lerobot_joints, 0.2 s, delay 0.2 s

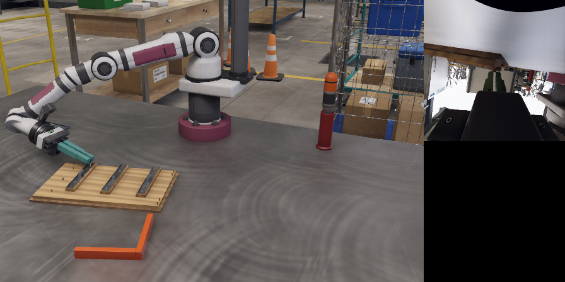R joints 46 93 32 -16 151 -29, 377 -163 800, 0 96 -29, -100 -2 -9, 5. Camera 1176 582 1318, -82 -39 -41, -42 91 -1
{"j1.pos": 46.4, "j2.pos": 92.9, "j3.pos": 31.8, "j4.pos": -16.2, "j5.pos": 150.8, "j6.pos": -29.3, "grip.pos": 6}

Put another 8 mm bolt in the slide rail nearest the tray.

{"j1.pos": 46.5, "j2.pos": 93.3, "j3.pos": 31.5, "j4.pos": -16.3, "j5.pos": 150.9, "j6.pos": -29.4, "grip.pos": 6}
